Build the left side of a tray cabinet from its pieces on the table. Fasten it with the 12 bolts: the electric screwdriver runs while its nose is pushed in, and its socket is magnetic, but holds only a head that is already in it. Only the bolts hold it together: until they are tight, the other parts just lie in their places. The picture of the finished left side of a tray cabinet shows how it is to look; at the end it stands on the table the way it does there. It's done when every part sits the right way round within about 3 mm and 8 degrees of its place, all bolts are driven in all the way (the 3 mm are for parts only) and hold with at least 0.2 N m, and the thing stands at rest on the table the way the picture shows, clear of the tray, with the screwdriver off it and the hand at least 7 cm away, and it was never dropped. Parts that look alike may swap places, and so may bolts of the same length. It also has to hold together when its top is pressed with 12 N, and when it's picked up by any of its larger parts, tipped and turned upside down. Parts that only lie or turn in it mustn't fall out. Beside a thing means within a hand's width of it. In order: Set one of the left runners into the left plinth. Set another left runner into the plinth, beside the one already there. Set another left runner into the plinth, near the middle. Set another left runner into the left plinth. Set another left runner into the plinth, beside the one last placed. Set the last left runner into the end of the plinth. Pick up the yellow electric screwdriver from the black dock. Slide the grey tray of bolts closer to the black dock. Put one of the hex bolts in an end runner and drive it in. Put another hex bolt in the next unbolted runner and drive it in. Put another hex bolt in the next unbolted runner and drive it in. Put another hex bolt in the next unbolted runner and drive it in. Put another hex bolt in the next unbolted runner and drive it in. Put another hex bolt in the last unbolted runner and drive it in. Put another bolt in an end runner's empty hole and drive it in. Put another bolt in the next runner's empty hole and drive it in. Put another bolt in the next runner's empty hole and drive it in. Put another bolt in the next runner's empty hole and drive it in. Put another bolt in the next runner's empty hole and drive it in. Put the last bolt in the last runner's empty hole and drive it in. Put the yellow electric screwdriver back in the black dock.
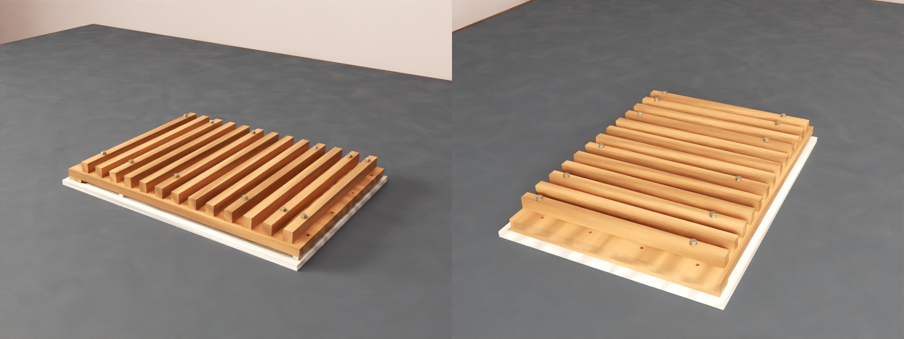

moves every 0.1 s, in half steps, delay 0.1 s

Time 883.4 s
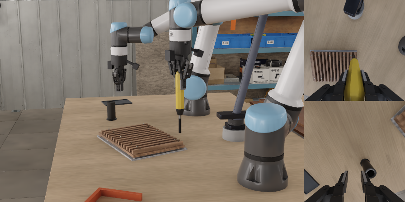C514 R465608742500600500474500404030 L528582626502600501550500413028

L498500500
L497504496
L495506495
L495506497
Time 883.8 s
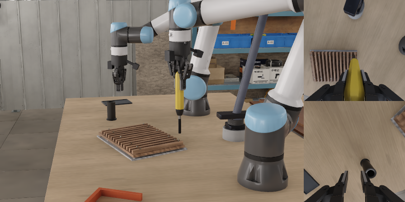C514 R465608742500600500474500404030 L528582626502600501550500413028

L497508496
L497506496
L495504497
L495506497
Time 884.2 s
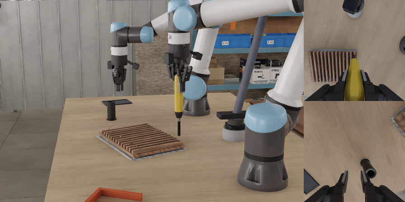C514 R465608742500600500474500404030 L527584625502600501550500413028

L497506496
L500506498
hold
L500500500
